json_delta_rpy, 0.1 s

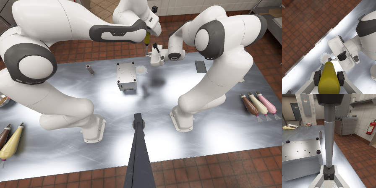R 522 -128 214, 25 96 -15, 97 -25 0, 1. L 527 -120 423, 32 -33 -89, -71 -70 0, 32. Camera -102 -6 889, 39 -4 -92, -11 -99 0

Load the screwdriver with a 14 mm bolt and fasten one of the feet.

{"left": {"grip": 0.00}}
